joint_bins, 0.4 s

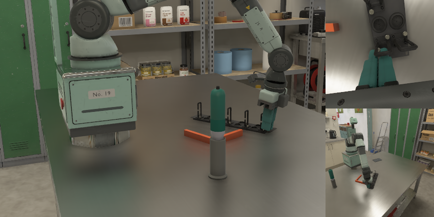R joints 19 65 -1 83 12 40 29, 506 -180 29, -7 15 -99, 85 52 2, 6. Camera -203 -1332 449, 29 92 -26, 95 -31 -3

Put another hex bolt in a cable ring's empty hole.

128 127 128 130 128 127 128 0
